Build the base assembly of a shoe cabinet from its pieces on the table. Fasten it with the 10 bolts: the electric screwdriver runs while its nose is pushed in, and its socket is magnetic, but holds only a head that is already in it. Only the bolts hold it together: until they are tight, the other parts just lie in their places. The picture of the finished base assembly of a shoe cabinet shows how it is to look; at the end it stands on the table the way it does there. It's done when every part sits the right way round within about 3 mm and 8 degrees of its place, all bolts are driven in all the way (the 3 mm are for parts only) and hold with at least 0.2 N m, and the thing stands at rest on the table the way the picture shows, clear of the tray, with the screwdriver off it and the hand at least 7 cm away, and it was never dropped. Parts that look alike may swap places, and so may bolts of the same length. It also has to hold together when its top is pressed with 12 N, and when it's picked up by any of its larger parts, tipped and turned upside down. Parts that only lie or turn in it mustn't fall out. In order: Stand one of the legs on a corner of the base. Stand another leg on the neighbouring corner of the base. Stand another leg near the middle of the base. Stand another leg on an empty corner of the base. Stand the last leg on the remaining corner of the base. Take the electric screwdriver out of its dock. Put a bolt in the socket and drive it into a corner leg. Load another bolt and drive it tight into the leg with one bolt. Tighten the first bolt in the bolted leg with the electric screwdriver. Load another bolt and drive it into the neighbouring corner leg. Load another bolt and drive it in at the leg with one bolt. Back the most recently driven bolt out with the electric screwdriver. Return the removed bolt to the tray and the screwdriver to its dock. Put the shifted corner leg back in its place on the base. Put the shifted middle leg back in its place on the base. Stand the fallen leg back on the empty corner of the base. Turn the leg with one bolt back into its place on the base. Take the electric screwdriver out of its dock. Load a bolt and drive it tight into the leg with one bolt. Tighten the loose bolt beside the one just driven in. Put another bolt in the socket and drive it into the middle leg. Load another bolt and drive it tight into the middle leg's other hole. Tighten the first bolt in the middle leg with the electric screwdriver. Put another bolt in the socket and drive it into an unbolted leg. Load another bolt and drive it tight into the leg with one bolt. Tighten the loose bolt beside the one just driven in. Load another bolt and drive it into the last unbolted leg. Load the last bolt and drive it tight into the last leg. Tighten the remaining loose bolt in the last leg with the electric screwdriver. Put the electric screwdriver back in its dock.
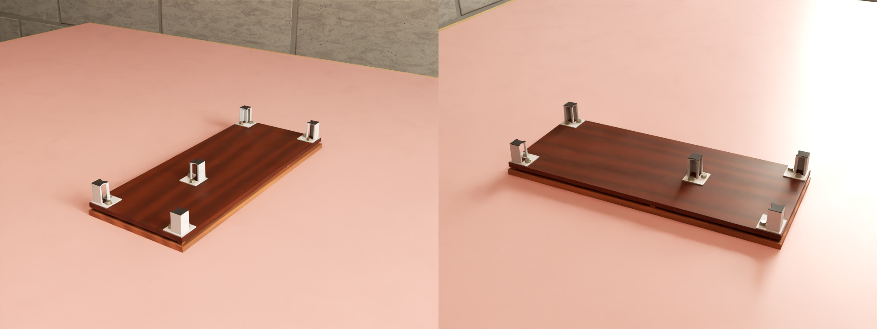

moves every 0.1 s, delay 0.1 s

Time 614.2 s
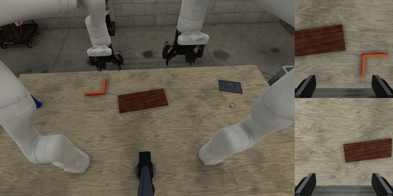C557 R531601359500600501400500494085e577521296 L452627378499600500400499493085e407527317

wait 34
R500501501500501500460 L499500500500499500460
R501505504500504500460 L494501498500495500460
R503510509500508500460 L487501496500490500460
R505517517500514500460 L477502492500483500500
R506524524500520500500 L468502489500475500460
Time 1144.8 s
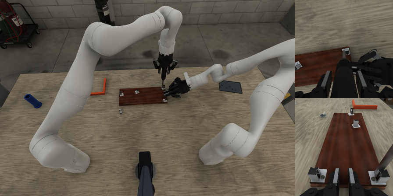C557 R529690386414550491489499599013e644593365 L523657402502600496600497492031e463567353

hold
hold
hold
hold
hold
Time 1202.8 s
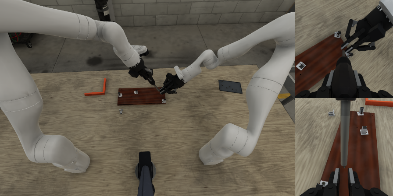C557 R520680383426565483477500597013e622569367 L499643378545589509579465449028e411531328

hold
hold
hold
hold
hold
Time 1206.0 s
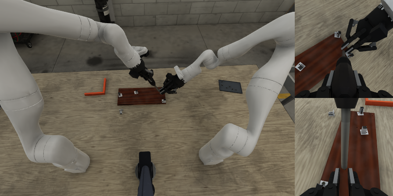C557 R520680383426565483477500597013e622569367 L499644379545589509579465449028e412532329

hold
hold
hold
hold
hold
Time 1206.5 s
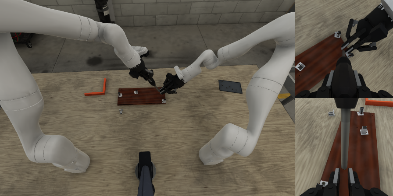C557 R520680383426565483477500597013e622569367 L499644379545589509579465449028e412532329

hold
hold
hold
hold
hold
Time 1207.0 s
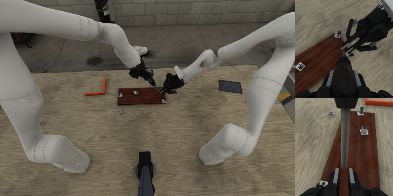C557 R520680383426565483477500597013e622569367 L499644379545589509579465449028e412532329

hold
hold
hold
hold
hold
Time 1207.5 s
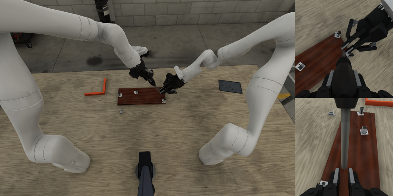C557 R520680383426565483477500597013e622569367 L499644379545589509579465449028e412532329

hold
hold
hold
hold
hold
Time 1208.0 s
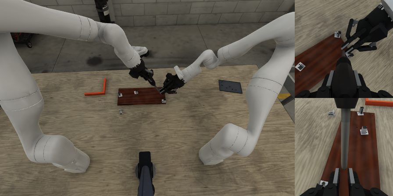C557 R520680383426565483477500597013e622569367 L499644379545589509579465449028e412532329

hold
hold
hold
hold
hold
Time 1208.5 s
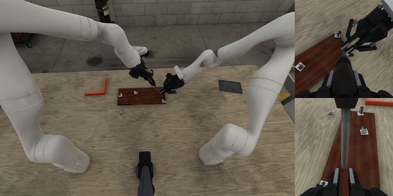C557 R520680383426565483477500597013e622569367 L499644379545589509579465449028e412532329

L501499499
hold
hold
hold
hold
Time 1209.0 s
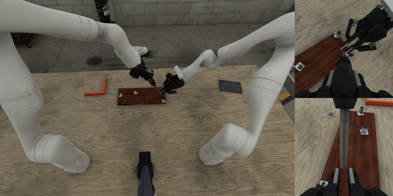C557 R520680383426565483477500597013e622569367 L500644378545589509579465449028e412532329

hold
hold
hold
R500500500500500500487
hold
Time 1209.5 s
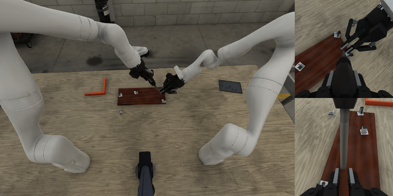C557 R520680383426565483477500597013e622569367 L500644378545589509579465449028e412532329

hold
hold
hold
hold
L500500499
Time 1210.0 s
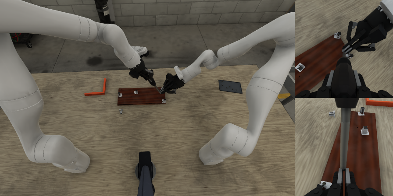C557 R520681383426565482477500597002e622569367 L500644379546588510579465449028e411532328

hold
hold
hold
hold
hold
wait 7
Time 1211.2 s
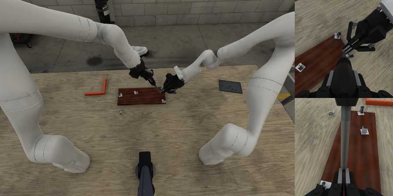C557 R520681383427566482477500597002e622569367 L500644379546588511579465449028e411531328

L500500499
L499499499
L499498499
L499497499
L498497499
L498496499
L498496499
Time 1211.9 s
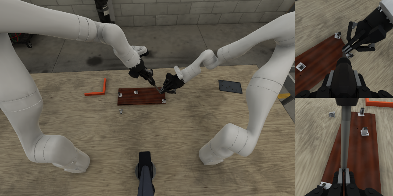C557 R520680383426565482477500597002e622569367 L499643379546588511579465449028e411531328

hold
R503501502
R501500500
hold
hold
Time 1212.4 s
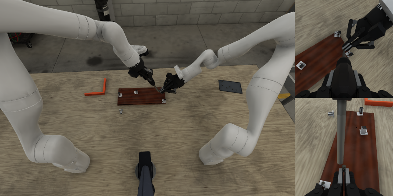C557 R520680384426565483477500597002e622569367 L499643378545589509579465449028e411531328

hold
hold
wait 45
R501499500 L499498500
R503497501 L499495499
R509494503499501500500 L496491499
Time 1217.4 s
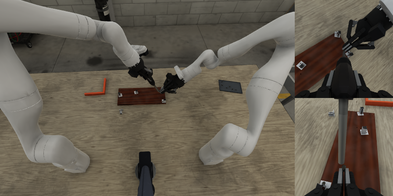C557 R521680383426565483477500597002e622569367 L498642378545589509579465449028e411531327

R515493504498502498500 L493488499
R525494505495506495500 L485487500499499500500
R534494507491510492500e492477485 L477487499498498501500
R545497510487514489500 L467489499498496502500
R550501511484518487500 L457492498497495503500
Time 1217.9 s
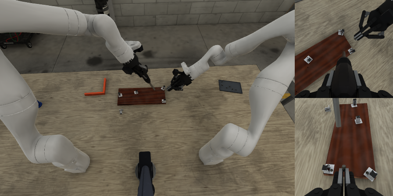C557 R534677386430570484489511599002e622562361 L491636378544589509580465452028e407529322

R554503511483521485500 L449494498497494503500
R555503512483522484500 L446495498496494503500
R556503512484523484500 L444497497496493504500
R556504511485524485500 L442499497496493504500
R557504510487525485500 L442499497497493504500
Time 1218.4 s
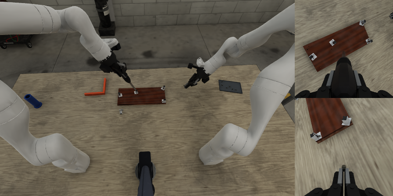C557 R563678392444582487534537586002e615551354 L463633376538592509587468463028e401525308

R557504510488526484500 L442499497497493504500
R557503510489526485500e484494501 L443498497497492504500
R557504511489526485500 L442497496497492504500
R557505510490527486500 L443497496497493504500
R555506510492528486500 L443497497497493504500
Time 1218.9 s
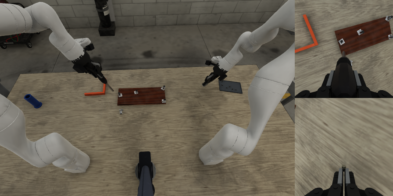C557 R597680398463593491582537545002e608548354 L430632374529595509594473478028e401523296

R555506511493528486500 L444497498497493504500
R556504513495528486500 L444496497497492504500
R556504512496529486500 L444496496497493505500
R556505510497529487500 L442496496498493505500e490501500
R554505510498529488500 L442497497498492504500
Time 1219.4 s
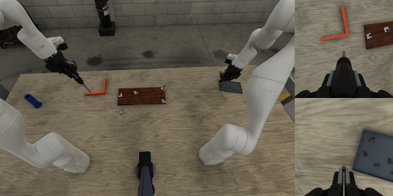C557 R624682403481598495598519498002e606550357 L403631373522597507597479491028e399523295

R553504509499528488500 L441497498498492504500
R545508508500524490500 L442498498498493504500
R536512508501519492500 L443498498499493504500
R523518505501512494500 L444497497499492504500
R511519503501506496500 L444496497499492505500
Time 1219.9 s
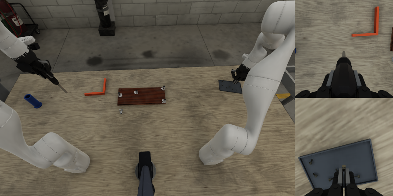C557 R649688407498600499589502454002e606558365 L369629371513599507599486507028e391525298

R504518501 L444496497499492504500
R501514500500501500500 L444497496499493504500
R500508500 L444497496499493504500
R500504501 L445496495499492505500
L449496496499493504500e480508506
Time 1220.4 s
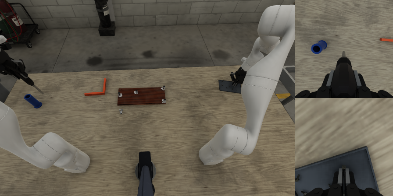C557 R650694407499600500588501452002e607561367 L342628370506600506598493519028e383527302

L455497497500494504500
L467499499500496503500
L477498499500497502500
L488499499500498501500
hold
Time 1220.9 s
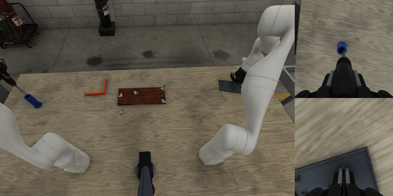C557 R650694408499600500588501452002e607561368 L323627368501600506596498528028e374531305

hold
hold
hold
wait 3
R500501499500500500514
R500501499500500500503
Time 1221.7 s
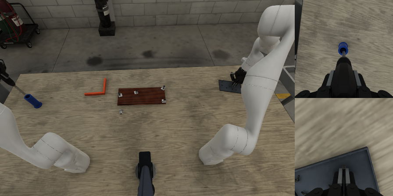C557 R650694408499600500588501452002e607561368 L323627368500600506596498528028e374531305

hold
R500499500
R500497500
R499494501
R501491501
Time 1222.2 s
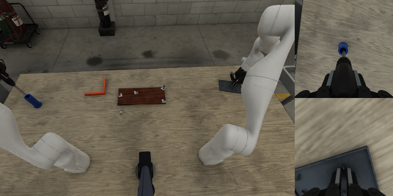C557 R650693407499600499588501452008e607561367 L323627368500600506596498528028e374531305

R501491501
R501493500
R500496500
hold
L500499500500500501500
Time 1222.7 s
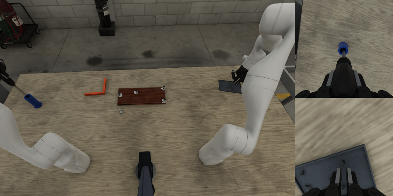C557 R650690407499600500588501452008e606559366 L323627368500600506596498528028e374531305

hold
hold
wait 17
L499501500
L498503500
L499507500
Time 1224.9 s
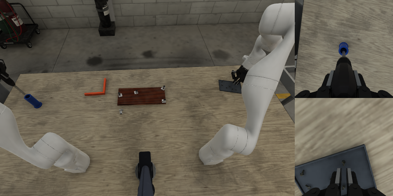C557 R650690408499600500588501452008e606559366 L323627369499600506596499528028e374531305

L499511500
L499517501
L499521501
L500524500
L500525499
